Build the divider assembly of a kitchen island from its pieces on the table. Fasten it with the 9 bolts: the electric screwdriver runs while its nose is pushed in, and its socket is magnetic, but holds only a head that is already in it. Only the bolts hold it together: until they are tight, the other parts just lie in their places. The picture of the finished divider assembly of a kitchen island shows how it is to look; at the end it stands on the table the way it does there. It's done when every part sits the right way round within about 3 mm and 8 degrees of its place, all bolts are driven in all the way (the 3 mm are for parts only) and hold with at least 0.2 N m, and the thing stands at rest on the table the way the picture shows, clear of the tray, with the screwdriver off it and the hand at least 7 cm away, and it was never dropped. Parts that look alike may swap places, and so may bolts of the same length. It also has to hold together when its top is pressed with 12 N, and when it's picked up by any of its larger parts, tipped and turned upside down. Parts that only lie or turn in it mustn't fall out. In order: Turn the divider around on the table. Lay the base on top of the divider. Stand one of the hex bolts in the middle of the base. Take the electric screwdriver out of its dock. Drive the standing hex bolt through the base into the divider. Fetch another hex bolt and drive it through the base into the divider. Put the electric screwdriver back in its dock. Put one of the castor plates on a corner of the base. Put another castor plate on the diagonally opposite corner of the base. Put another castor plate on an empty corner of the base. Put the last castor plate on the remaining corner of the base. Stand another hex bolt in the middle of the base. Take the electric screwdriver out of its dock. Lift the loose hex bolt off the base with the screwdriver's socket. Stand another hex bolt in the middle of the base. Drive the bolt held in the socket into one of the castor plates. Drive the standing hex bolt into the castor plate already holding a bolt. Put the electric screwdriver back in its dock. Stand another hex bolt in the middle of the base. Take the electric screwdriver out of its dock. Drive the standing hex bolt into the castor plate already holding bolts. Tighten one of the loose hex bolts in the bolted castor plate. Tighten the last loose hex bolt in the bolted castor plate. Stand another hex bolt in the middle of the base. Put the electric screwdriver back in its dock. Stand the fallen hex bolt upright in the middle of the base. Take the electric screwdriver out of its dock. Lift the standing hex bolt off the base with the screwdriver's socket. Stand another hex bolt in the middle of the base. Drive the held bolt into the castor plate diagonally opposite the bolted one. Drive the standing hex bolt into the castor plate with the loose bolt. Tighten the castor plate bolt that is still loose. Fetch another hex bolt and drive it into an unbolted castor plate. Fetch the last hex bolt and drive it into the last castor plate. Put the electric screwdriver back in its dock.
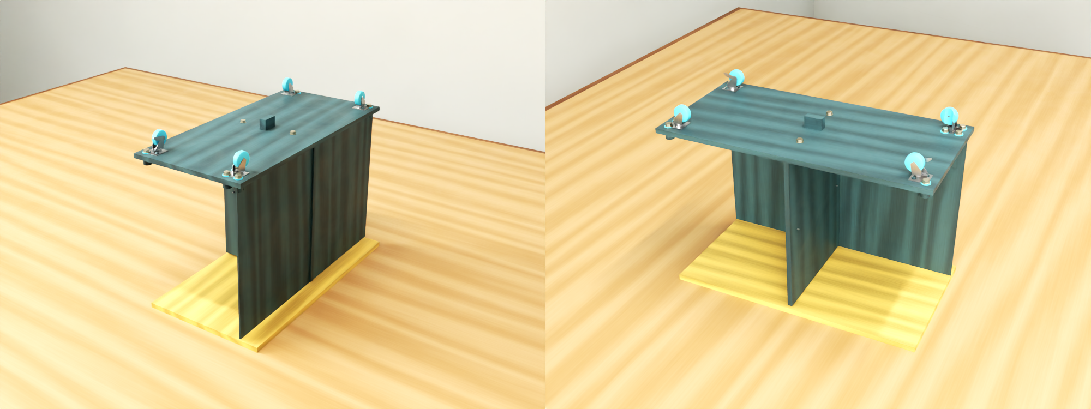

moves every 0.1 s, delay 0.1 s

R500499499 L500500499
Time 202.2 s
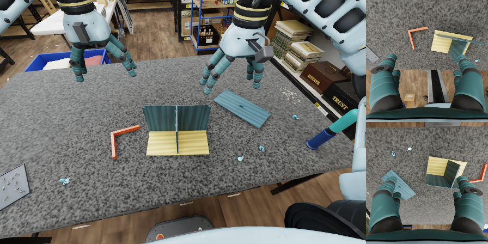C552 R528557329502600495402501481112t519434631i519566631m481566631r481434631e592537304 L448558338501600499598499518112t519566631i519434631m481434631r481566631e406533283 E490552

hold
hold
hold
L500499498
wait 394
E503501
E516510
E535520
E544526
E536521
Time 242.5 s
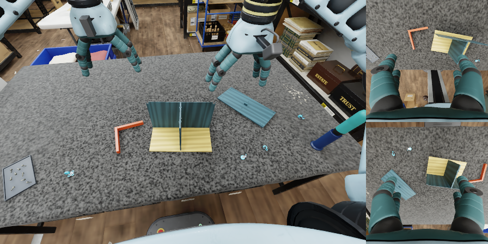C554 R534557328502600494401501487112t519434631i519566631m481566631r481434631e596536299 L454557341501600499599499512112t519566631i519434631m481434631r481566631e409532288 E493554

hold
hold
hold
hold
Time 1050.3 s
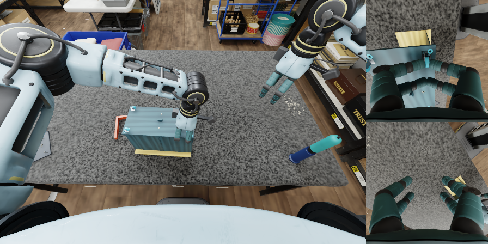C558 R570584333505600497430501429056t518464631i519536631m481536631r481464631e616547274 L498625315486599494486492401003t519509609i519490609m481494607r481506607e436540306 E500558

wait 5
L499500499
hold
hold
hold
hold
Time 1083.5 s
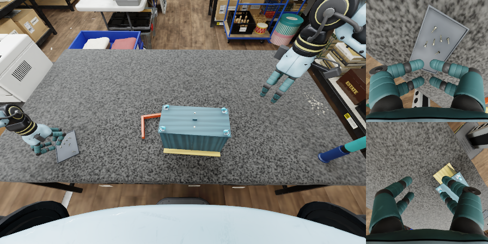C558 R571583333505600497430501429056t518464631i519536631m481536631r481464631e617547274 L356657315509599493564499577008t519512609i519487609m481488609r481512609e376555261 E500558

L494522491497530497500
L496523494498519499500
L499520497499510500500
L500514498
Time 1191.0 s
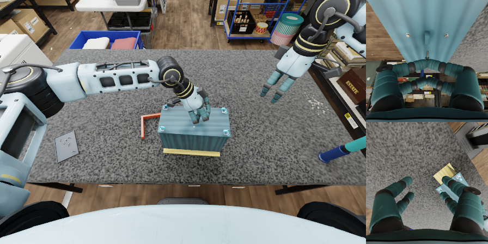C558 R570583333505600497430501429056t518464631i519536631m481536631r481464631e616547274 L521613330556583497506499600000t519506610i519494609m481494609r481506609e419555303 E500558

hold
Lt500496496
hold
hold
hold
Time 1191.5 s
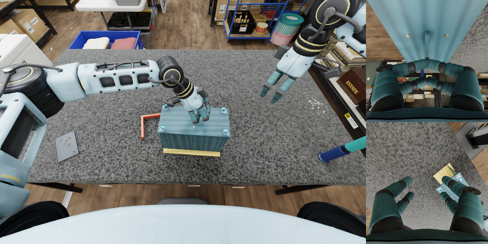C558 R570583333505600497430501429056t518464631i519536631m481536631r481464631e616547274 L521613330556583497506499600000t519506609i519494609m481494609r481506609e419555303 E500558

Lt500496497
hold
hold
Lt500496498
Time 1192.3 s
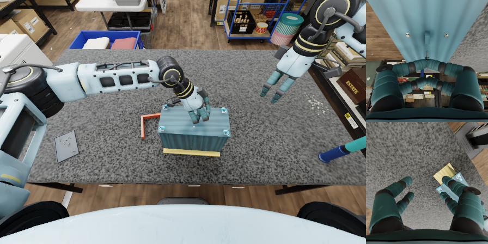C558 R570583333505600497430501429056t518464631i519536631m481536631r481464631e616547274 L521613330556583497506499600000t519506609i519494609m481494609r481506609e419555303 E500558

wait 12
Li500507495
hold
hold
hold
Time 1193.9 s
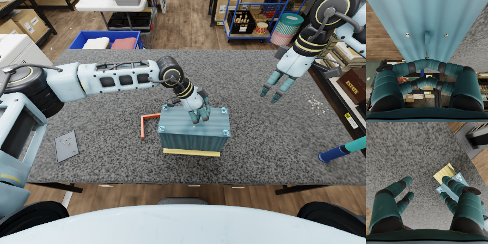C558 R570583333505600497430501429056t518464631i519536631m481536631r481464631e616547274 L521613330556583497506499600000t519506610i519494609m481494609r481506609e419555303 E500558

hold
hold
Li500506495
hold
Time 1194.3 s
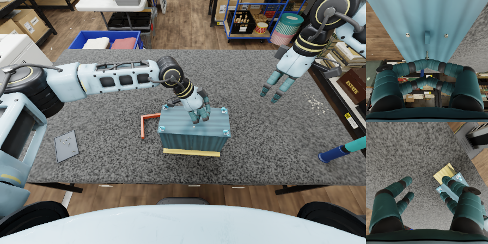C558 R570583333505600497430501429056t518464631i519536631m481536631r481464631e616547274 L521613330556583497506499600000t519506610i519494609m481494609r481506609e419555303 E500558

hold
hold
hold
hold
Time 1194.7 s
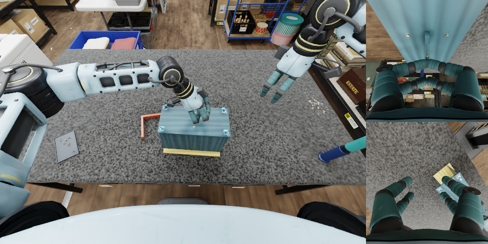C558 R570583333505600497430501429056t518464631i519536631m481536631r481464631e616547274 L521613330556583497506499600000t519506610i519494609m481494609r481506609e419555303 E500558

hold
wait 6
Lt500495496
hold
Li500506496
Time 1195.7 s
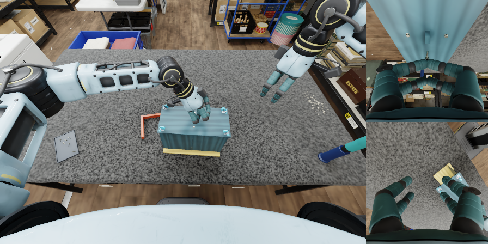C558 R570583333505600497430501429056t518464631i519536631m481536631r481464631e616547274 L521613330556583497506499600000t519506610i519494609m481494609r481506609e419555303 E500558

hold
hold
hold
hold
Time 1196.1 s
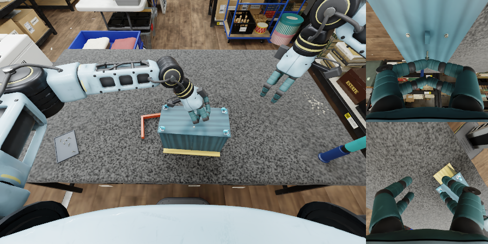C558 R570583333505600497430501429056t518464631i519536631m481536631r481464631e616547274 L521613330556583497506499600000t519506610i519494609m481494609r481506609e419555303 E500558

hold
hold
hold
hold
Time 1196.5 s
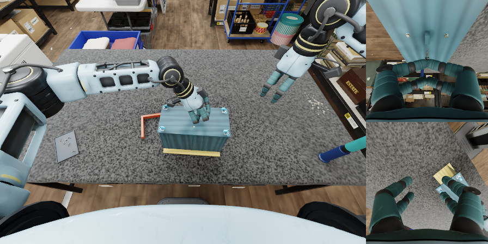C558 R570583333505600497430501429056t518464631i519536631m481536631r481464631e616547274 L521613330556583497506499600000t519506610i519494609m481494609r481506609e419555303 E500558

hold
hold
L500501499500500495500
L502504499499500485500
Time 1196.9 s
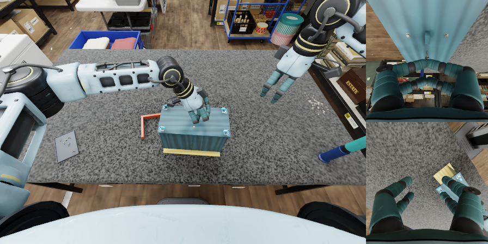C558 R570583333505600497430501429056t518464631i519536631m481536631r481464631e616547274 L521613330556583497506499600000t519506609i519494609m481494609r481506609e419555303 E500558

L503508498499500476500
L503510498498500471500
L500509499499500474500t500496497
L495507500499499482500
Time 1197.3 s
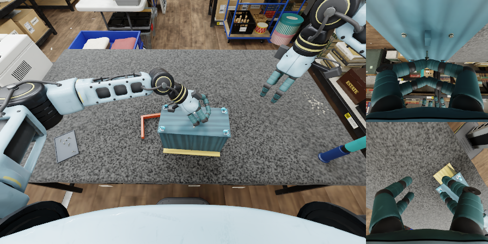C558 R570583333505600497430501429056t518464631i519536631m481536631r481464631e616547274 L524615329574567495507500600000t519505609i519494609m481494609r481506609e414564300 E500558

L492504500500499491500
L492500500500499498500
L494498499501500504500
L495497499501500511500
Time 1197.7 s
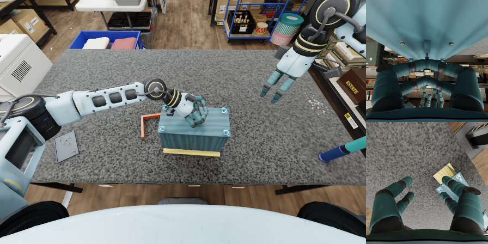C558 R571583333505600497430501429056t518464631i519536631m481536631r481464631e616547274 L522616330581559496506499600000t519505609i519494609m481494609r481506609e410570296 E500558

L496498499501500515500
L496499499501500516500
L496500500501500513500
L496500500
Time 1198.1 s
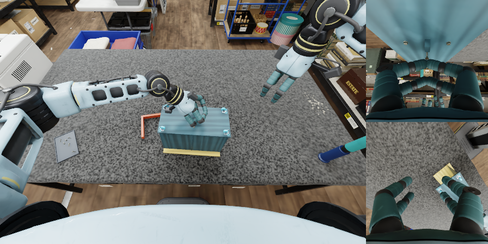C558 R570583333505600497430501429056t518464631i519536631m481536631r481464631e616547274 L521616330571570496506499600000t519505609i519494609m481494609r481506609e411565298 E500558

L496501500
hold
hold
hold
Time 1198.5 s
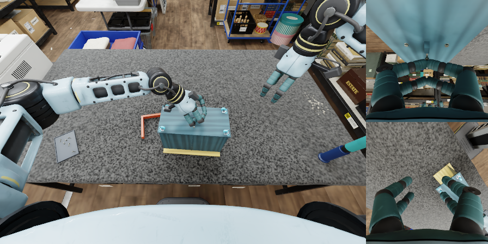C558 R570583333505600497430501429056t518464631i519536631m481536631r481464631e616547274 L520616330568574496506499600000t519505609i519494609m481494609r481506609e412563299 E500558

L500500499
hold
hold
hold
hold
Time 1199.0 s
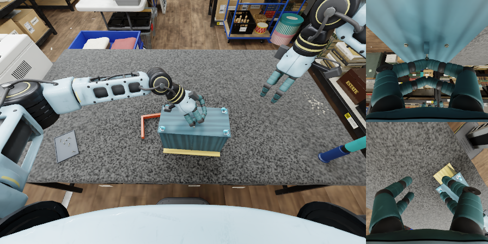C558 R570583333505600497430501429056t518464631i519536631m481536631r481464631e616547274 L520617330568574496506499600000t519505609i519494609m481494609r481506609e413563299 E500558

hold
hold
Li500506495
hold
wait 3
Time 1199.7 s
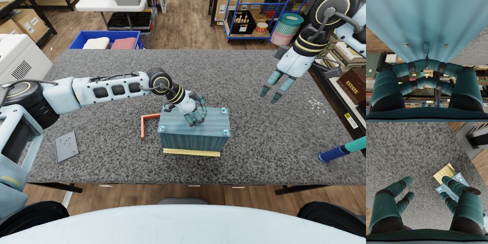C558 R570583333505600497430501429056t518464631i519536631m481536631r481464631e616547274 L520617330568574496506499600000t519505609i519494609m481494609r481506609e413563299 E500558

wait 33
L499500499
L499501499
L499502499
L499502498
L499502498
L499502498
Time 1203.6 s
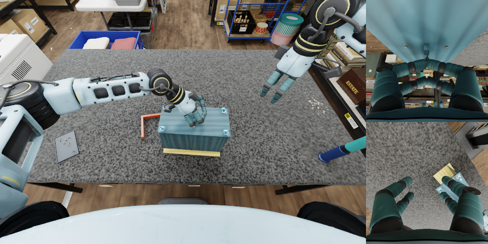C558 R570583333505600497430501429056t518464631i519536631m481536631r481464631e616547274 L520617330568574496506499600000t519505609i519494609m481494609r481506609e413563299 E500558

L499502499
L499502499
L499502499
L499502499
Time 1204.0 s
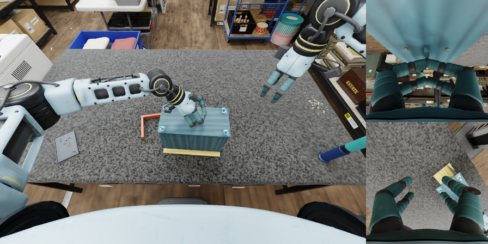C558 R570583333505600497430501429056t518464631i519536631m481536631r481464631e616547274 L520618330568574496506499600000t519505609i519494609m481494609r481506609e413563299 E500558

hold
hold
hold
hold
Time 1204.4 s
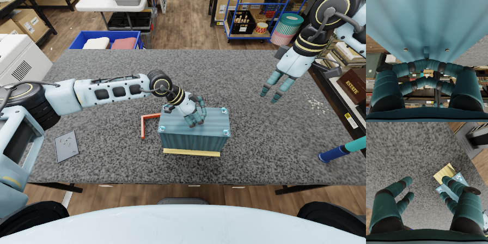C558 R570583333505600497430501429056t518464631i519536631m481536631r481464631e616547274 L520619330568574496506499600000t519505609i519494609m481494609r481506609e413564299 E500558

hold
hold
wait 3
L499500498
hold
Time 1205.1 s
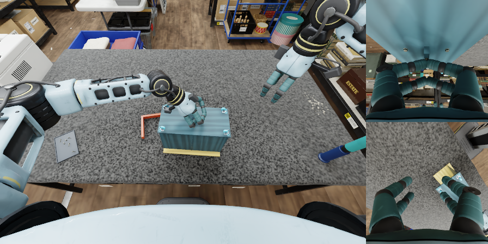C558 R570583333505600497430501429056t518464631i519536631m481536631r481464631e616547274 L520619330568574496506499600000t519505609i519494609m481494609r481506609e413564299 E500558

hold
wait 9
Li500507495
L499499499
hold
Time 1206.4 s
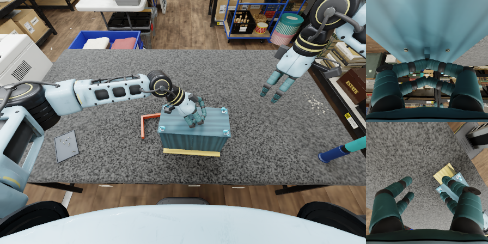C558 R570583333505600497430501429056t518464631i519536631m481536631r481464631e616547274 L520619330568574496506499600000t519505609i519494609m481494609r481506609e413564299 E500558

hold
hold
hold
hold
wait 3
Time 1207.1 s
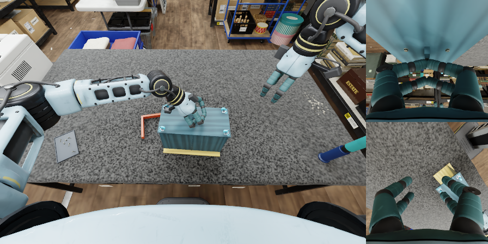C558 R570583333505600497430501429056t518464631i519536631m481536631r481464631e616547274 L520619330568574496506499600000t519506609i519494609m481494609r481506609e413564299 E500558

hold
Lt500498499i500503498m500503498r500497498
Lt500501500i500500499m500501500r500500501
Lt500502500i500498500m500498500r500502500
Lt500505500i500496500m500496500r500504500
Lt500504500
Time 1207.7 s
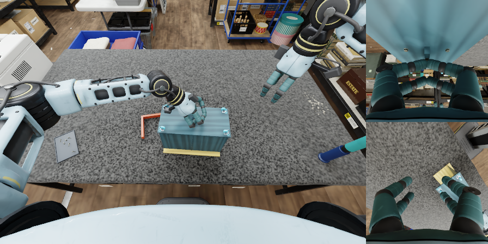C558 R570583333505600497430501429056t518464631i519536631m481536631r481464631e616547274 L520619330568574496506499600000t519506610i519493609m481493610r481507610e413564299 E500558

hold
hold
hold
hold
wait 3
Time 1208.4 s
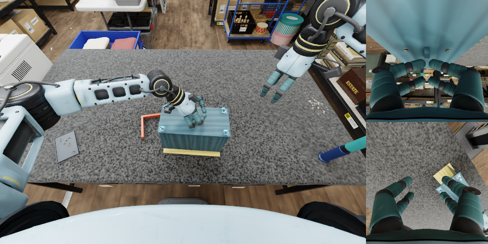C558 R570583333505600497430501429056t518464631i519536631m481536631r481464631e616547274 L520619330568574496506499600004t519510610i519490609m481490609r481510609e413564299 E500558

L499497499
L497495499e499495501
L496490499
L494484500
L496482500500500503500
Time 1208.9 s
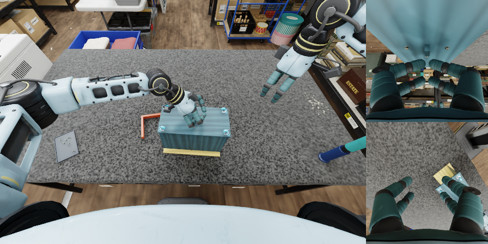C558 R570583333505600497430501429056t518464631i519536631m481536631r481464631e616547274 L519617330568574496506499600004t519510610i519490609m481490609r481510609e412562299 E500558

L500485499501500510500
L505490498501500516500i500499500m500499500r500501500
L507495498501500521500
L509497498502500523500t500501500
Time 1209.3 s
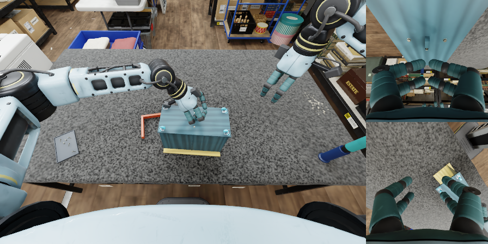C558 R571583333505600497430501429056t518464631i519536631m481536631r481464631e616547274 L519613330559580497506499600004t519510610i519490609m481490609r481510609e414557301 E500558

L509498498502500524500
L509498498502500524500i500499500m500499500r500501500
L509498498502500524500
L508499498502500523500t500501500
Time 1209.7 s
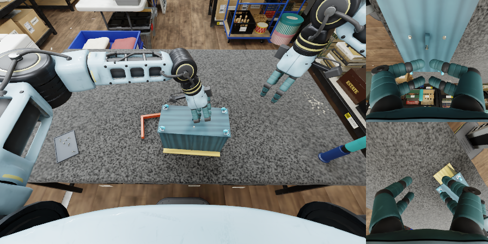C558 R570583333505600497430501429056t518464631i519536631m481536631r481464631e616547274 L521613330537593498507500600006t519511610i519489609m481489609r481511609e426549305 E500558

L507499498502500520500
L505499498502500515500
L502499499
hold
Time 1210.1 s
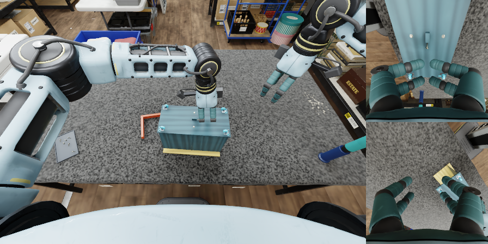C558 R570583333505600497430501429056t518464631i519536631m481536631r481464631e616547274 L522613330517599499507500600008t519512610i519488609m481488610r481512610e439544306 E500558

hold
hold
hold
hold
hold
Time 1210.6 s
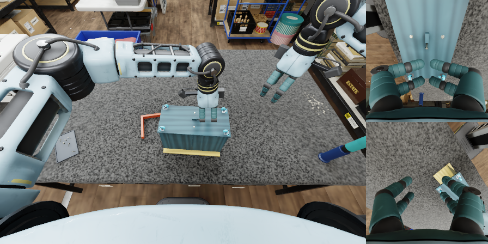C558 R570583333505600497430501429056t518464631i519536631m481536631r481464631e616547274 L522613330515599500507499600008t519512610i519488609m481488610r481512610e442544306 E500558

hold
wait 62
L499501498
L501509498500502500500
L502519497500505499500
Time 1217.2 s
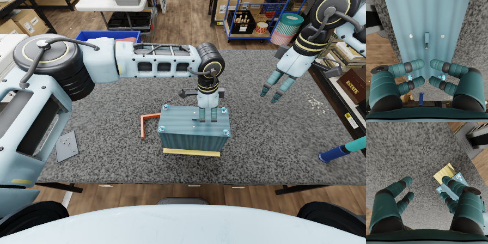C558 R570583333505600497430501429056t518464631i519536631m481536631r481464631e616547274 L522614330515599500507499600008t519512610i519488609m481488610r481512610e442544306 E500558

L503525496500506499500
L503525496500506499500
L503517497
hold
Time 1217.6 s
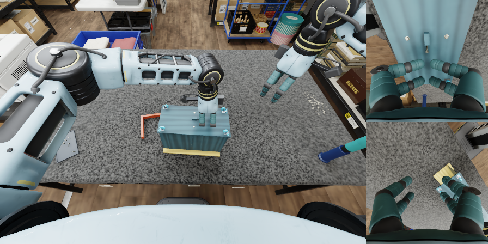C558 R570583333505600497430501429056t518464631i519536631m481536631r481464631e616547274 L523621329516599499513499599008t519512610i519488609m481488610r481512610e443547306 E500558

hold
hold
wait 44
L498500499
L496502499
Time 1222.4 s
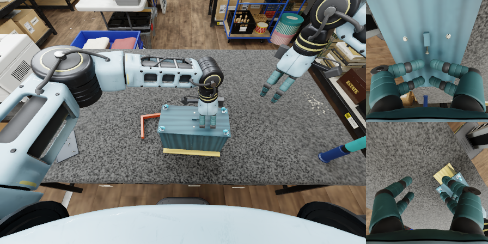C558 R570583333505600497430501429056t518464631i519536631m481536631r481464631e616547274 L524622329516599499514499599008t519512610i519488609m481488610r481512610e444549306 E500558

L494504500500500499500
L494507500
L495508500
L497507499
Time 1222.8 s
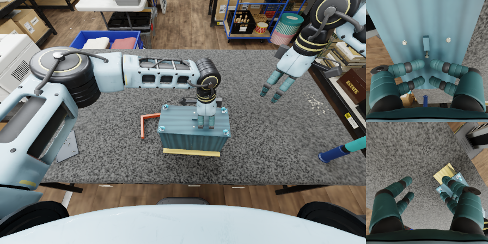C558 R570583333505600497430501429056t518464631i519536631m481536631r481464631e616547274 L523624329516599499514499599008t519512610i519488609m481488610r481512610e443549306 E500558

L498505498
L499503498
hold
L499500499
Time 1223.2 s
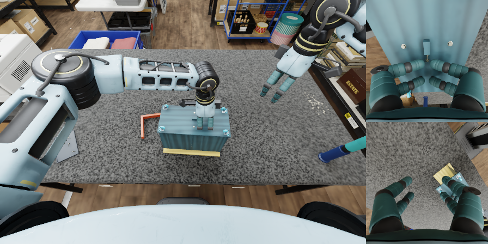C558 R570583333505600497430501429056t518464631i519536631m481536631r481464631e616547274 L522626329516599499514499599007t519512609i519488609m481488610r481512610e442550306 E500558

hold
hold
Lt500500499
hold
L499500499
hold
L499501499t500500501
Li500499500
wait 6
Lt500501501i500499501
hold
hold
hold
hold
hold
L501496498t500502501
L504489498500500499500
L505487498
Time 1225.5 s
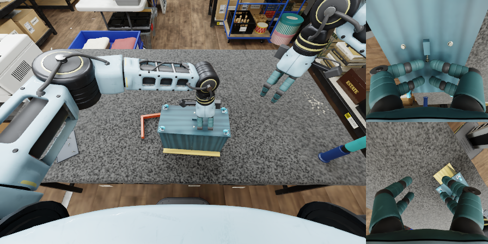C558 R570583333505600497430501429056t518464631i519536631m481536631r481464631e616547274 L522626329516599499514499599008t519512609i519488609m481488610r481512610e443550306 E500558

L503490499t500499500i500501500
hold
L499498499
hold
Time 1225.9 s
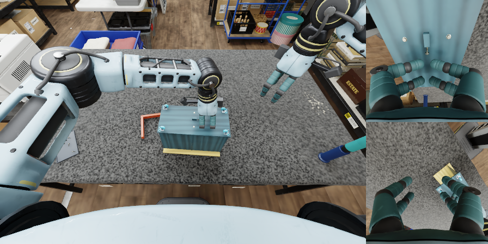C558 R570583333505600497430501429056t518464631i519536631m481536631r481464631e616547274 L524623329517599499514499599008t519513610i519488609m481488610r481512610e443549306 E500558

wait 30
L498501499499500500500
L496503499497501501500
L495505499496503501500
L495506499495503501500
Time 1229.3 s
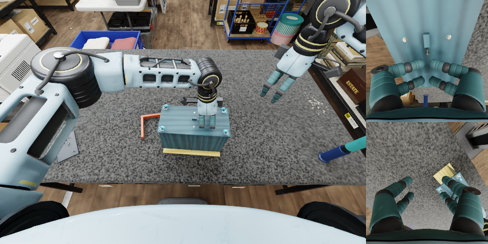C558 R570583333505600497430501429056t518464631i519536631m481536631r481464631e616547274 L524623329517599497514500599007t519512609i519488609m481488610r481512610e443550306 E500558

L496505499495503501500
hold
L498501499
hold
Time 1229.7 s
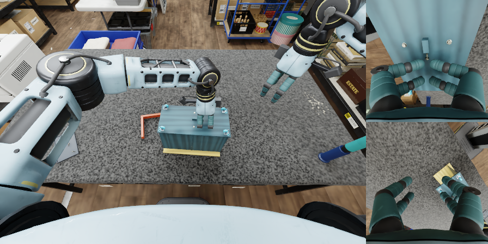C558 R570583333505600497430501429056t518464631i519536631m481536631r481464631e616547274 L522625328515598492517506598007t519512609i519488609m481488610r481512610e444552306 E500558

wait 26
L498499499
hold
hold
hold
hold
hold
hold
hold
hold
hold
hold
hold
hold
hold
hold
hold
hold
hold
hold
hold
hold
hold
hold
hold
Lt500498500i500501500m500502500r500498500
Lt500495500i500505500m500505500r500495500
Lt500495500m500505500r500495500
